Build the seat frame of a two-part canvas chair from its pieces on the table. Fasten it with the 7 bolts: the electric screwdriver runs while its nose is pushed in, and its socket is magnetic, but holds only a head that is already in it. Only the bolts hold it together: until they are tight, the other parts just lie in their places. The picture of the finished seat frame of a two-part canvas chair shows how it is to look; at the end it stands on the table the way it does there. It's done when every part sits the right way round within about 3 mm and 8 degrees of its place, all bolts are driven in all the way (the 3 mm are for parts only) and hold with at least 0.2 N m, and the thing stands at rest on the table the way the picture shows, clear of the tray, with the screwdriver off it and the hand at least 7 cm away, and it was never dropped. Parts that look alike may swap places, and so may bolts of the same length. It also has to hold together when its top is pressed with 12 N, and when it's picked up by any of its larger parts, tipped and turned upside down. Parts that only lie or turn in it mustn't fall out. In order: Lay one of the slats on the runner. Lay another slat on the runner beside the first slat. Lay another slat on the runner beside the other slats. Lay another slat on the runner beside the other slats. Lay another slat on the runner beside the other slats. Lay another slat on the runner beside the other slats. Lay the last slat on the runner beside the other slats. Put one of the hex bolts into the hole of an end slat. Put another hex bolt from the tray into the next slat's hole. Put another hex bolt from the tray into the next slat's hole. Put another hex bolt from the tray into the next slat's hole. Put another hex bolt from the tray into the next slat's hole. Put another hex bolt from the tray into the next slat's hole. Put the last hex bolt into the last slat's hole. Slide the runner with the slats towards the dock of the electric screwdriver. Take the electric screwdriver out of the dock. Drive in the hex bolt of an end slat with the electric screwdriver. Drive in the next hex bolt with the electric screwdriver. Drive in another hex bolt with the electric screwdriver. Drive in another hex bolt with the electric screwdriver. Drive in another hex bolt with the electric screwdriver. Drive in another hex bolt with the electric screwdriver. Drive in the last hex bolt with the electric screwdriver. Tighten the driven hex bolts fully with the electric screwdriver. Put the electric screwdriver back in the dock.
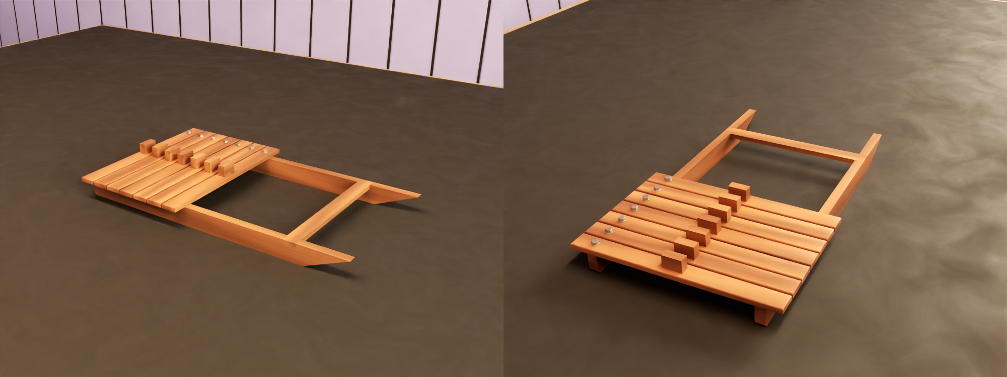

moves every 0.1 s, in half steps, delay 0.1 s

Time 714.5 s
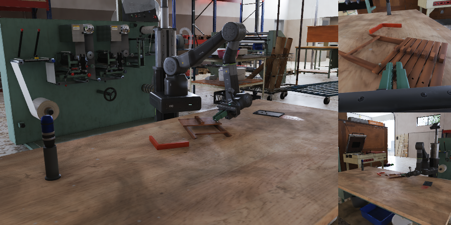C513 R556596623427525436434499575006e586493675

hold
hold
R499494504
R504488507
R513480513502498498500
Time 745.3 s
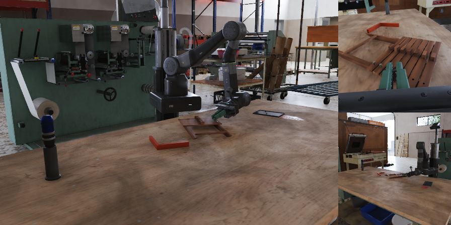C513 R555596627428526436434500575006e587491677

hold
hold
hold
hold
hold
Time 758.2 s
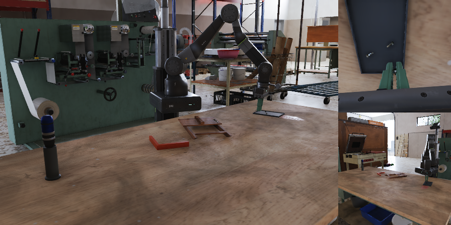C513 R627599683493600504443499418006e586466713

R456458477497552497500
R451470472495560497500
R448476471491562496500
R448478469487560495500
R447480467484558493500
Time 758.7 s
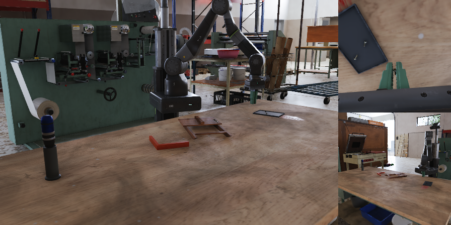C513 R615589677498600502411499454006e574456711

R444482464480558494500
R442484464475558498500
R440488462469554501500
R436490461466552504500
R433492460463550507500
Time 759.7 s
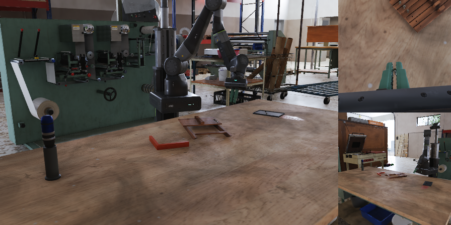C513 R582584657474585453411499546006e568452709

R434504464454532531500
R435506468455528535500
R438508471457524537500
R440512473461520536500
R450518477470516530500
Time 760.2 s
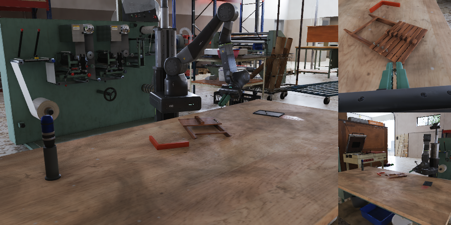C513 R565585648440548437427499569006e584469700

R461524482480510521500
R475524487488506511500
R484520491495502505500
R490514494
R495510497
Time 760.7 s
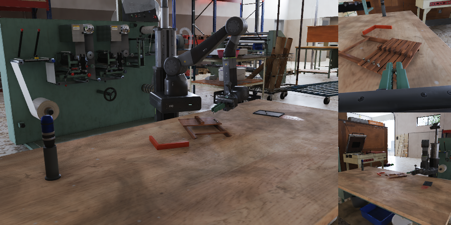C513 R557591643428526436434500575006e593486691

R498506498
hold
hold
R497498503
hold
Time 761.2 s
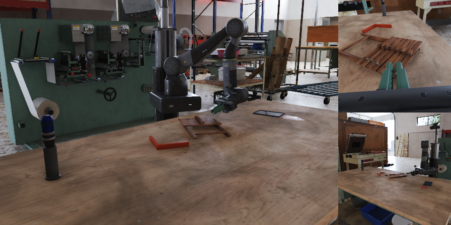C513 R556592642428526436434500575006e593487689

hold
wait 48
R497498497
R498498492
R497500488
R497500488
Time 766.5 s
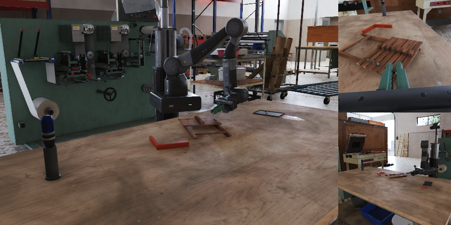C513 R556592641428526436434500575006e592487689

R496500491
R496500491
R496502491
R496500491
R498500492
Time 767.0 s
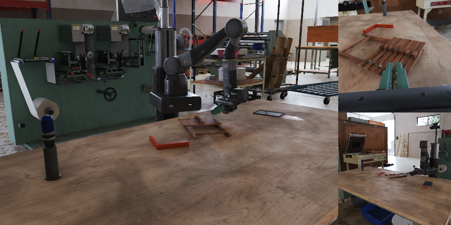C513 R556593638428526436434499575006e591488686

R498500490
R496500491
R496498491
R496498491
R495500489
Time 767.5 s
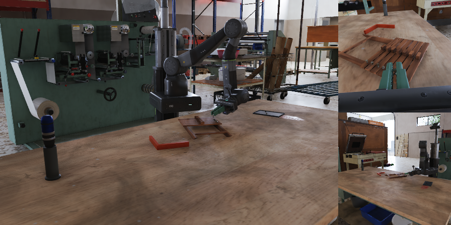C513 R555593635428526436434499575006e590488684

R495500489
R496500491
R496500491
R496500491
R499502494
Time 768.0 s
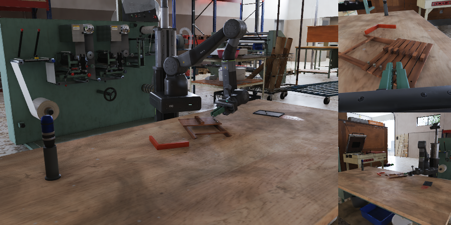C513 R555593632428526436434499575006e589489681

R500504498
hold
R496500501
R496500501
R498502500
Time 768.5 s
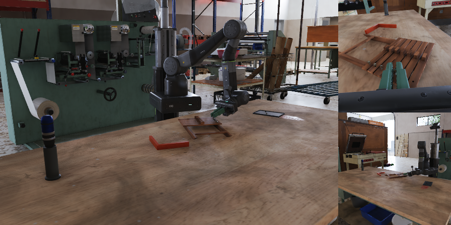C513 R555594632428526436434499575006e589490680

hold
R497500503
R497502503
R498504502
R498506500
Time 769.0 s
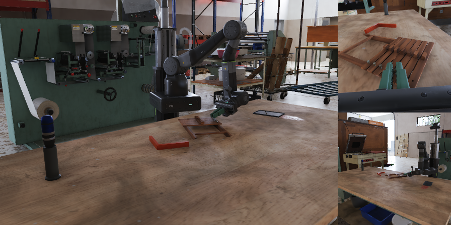C513 R555595632428526436434499575006e589490680

R498506500
hold
hold
hold
hold
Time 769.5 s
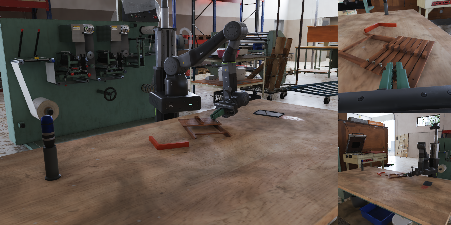C513 R555596632428526436434499575006e589491680

hold
hold
hold
hold
hold
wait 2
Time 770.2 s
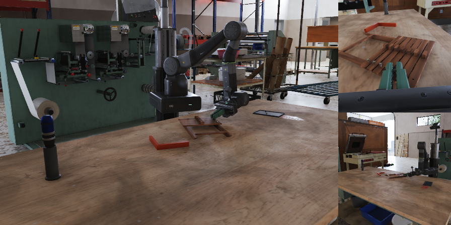C513 R555596632428526436434499575006e589491680

hold
hold
hold
hold
hold
hold
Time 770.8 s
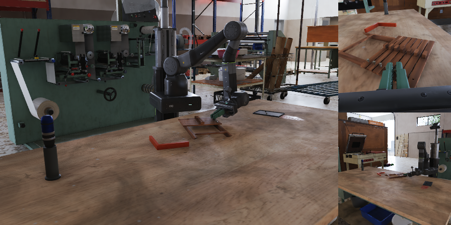C513 R555596632428526436434499575006e589491680

hold
hold
hold
hold
hold
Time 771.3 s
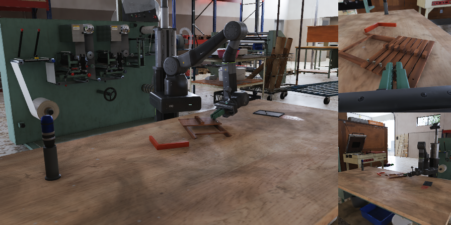C513 R555596632428526436434499575006e589491680

hold
hold
hold
hold
hold
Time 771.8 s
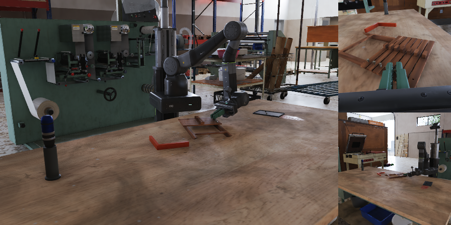C513 R555596632428526436434499575006e589491680

hold
hold
hold
hold
hold
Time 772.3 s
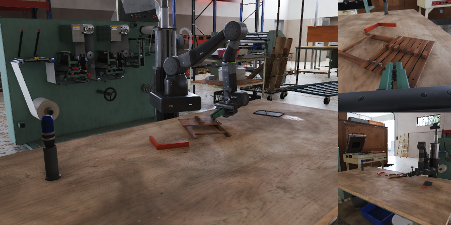C513 R555596632428526436434499575006e589491680

hold
hold
hold
hold
hold
hold
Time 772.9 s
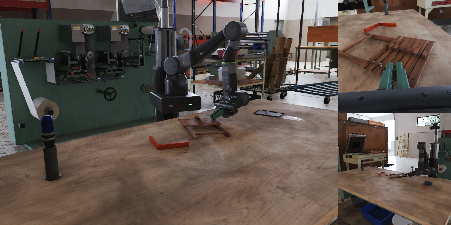C513 R555596632428526436434499575006e589491680

hold
hold
hold
hold
hold
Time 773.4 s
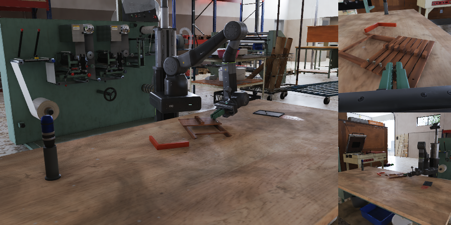C513 R555596632428526436434499575006e589491680

hold
hold
hold
hold
hold
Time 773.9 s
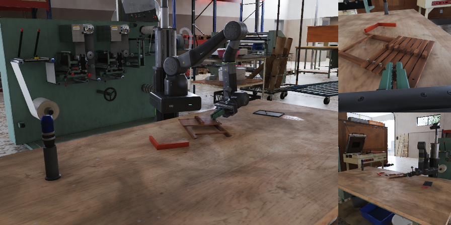C513 R555596632428526436434499575006e589491680

hold
hold
hold
hold
hold
hold
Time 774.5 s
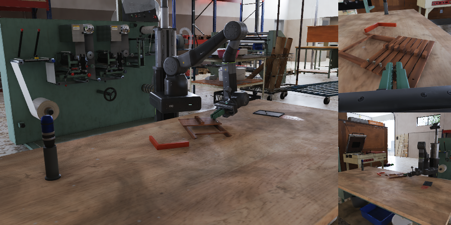C513 R555596632428526436434499575006e589491680

hold
hold
hold
hold
R498498502500500500515
R498498502500500500508
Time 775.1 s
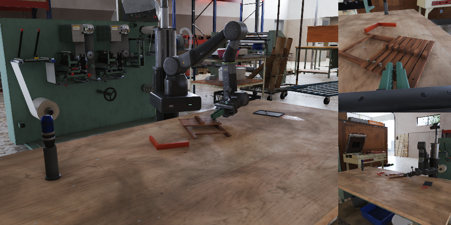C513 R555596632428526436434499575006e589491680

hold
hold
hold
hold
hold
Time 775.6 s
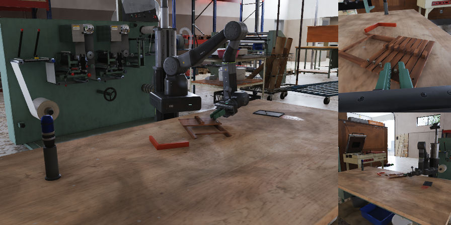C513 R555596632428526436434499575014e589491680

R501494504
R504488507
R511476514502500498500
R521468520503498495500
R544466529509490488500
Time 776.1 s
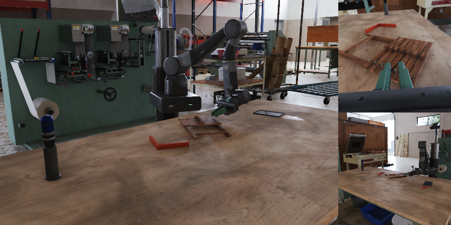C513 R557593634428527436433499575014e589489682

R567474540518482479500
R587482548529474473500
R598490549536470471496
R602494552542468470500
R605496556544466469500
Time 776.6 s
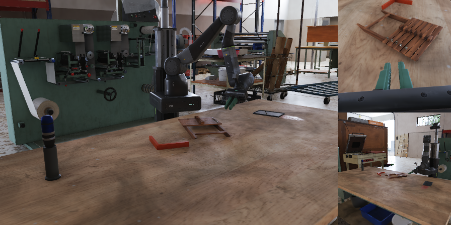C513 R578588645450556433419499559014e586471700

R604498558547466473506
R604502558548466477500
R602502559550466478500
R600502561551468482500
R598504562552468484500
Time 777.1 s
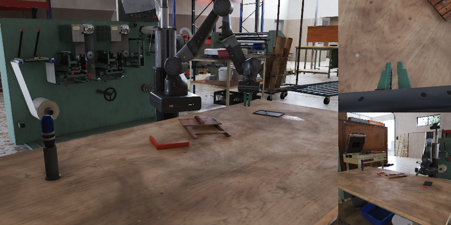C513 R606588660484588456405498531010e577459712

R599506563553466488500
R593506559551468490500
R587508556548470495500
R568510546538476497500
R547514536529482500500
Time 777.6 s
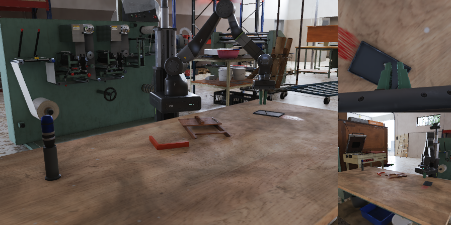C513 R631590676499600497400499502010e581461713

R524518523518488500500
R510520510510494500500
R500514502
R498510500
hold
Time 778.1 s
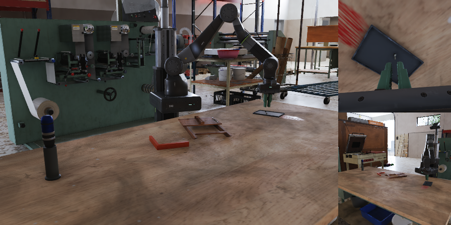C513 R636595680499600508400499495010e586467710

R498502500
hold
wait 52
R498500498
R498510492500502500500
R499522488
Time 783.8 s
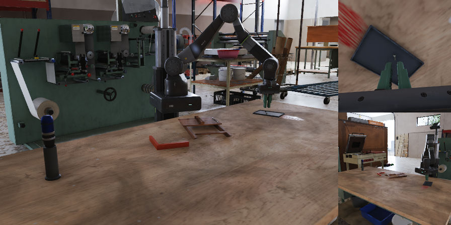C513 R636596680499600508400499495010e587467710

R499532486500502500500
R497532488500502500500
R497524495500502500500
R498516498
R498510500
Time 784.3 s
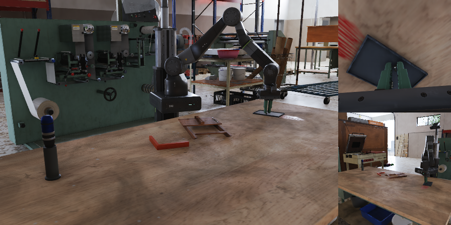C513 R636603677499600508400499497010e590472707

R498506500
hold
R498500500500500500490
hold
hold
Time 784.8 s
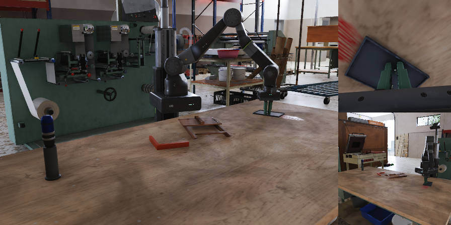C513 R636605676499600508400499497009e591473707

hold
hold
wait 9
R496484501
R494466499498502500500
R485452495492506500500
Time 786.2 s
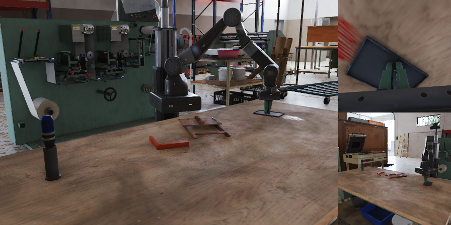C513 R636603676499600508400499497006e590473707

R469450491485510499500
R446460482474516502500
R428474471462522503500
R414482464454528504500
R404482458450532507500
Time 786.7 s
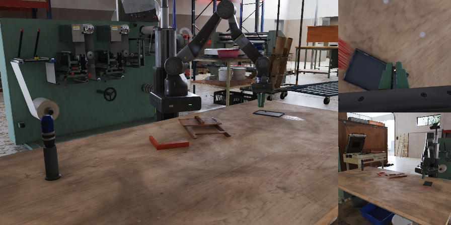C513 R624593671497599485401499512006e581462712

R400484457449532512500
R396486460448532516500
R393486461449532518500
R393486461451532519500
R392490459452532523500
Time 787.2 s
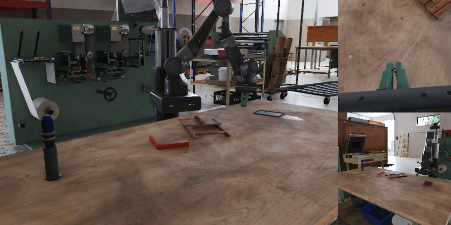C513 R596589660475581447409499541006e578459713

R391492462452532525500
R393494465455534529500
R396494468458534530500
R406498474462530531500
R417502480470526530500
